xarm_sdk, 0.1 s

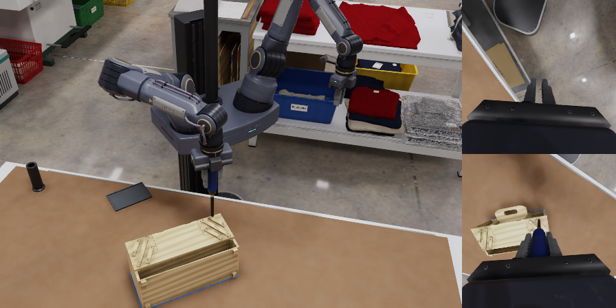R 475 -296 299, 0 0 -100, 23 97 0, 30. L 345 330 312, 0 -1 -100, -26 97 -1, 11. Base. Camera 1339 -799 1186, -66 43 -62, 54 84 2
right.set_servo_cartesian([475.2, -296.4, 299.2, -179.9, -0.2, 166.6])
right.set_gripper_position(230)
left.set_servo_cartesian([344.7, 330.0, 312.4, -179.5, -0.4, -164.9])
left.set_gripper_position(86)
base.move(0.0, 0.0, 0.0)

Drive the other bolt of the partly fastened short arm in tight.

right.set_servo_cartesian([474.8, -296.3, 300.6, -180.0, -0.2, 166.5])
right.set_gripper_position(3)
left.set_servo_cartesian([344.8, 330.0, 312.3, -179.5, -0.4, -164.9])
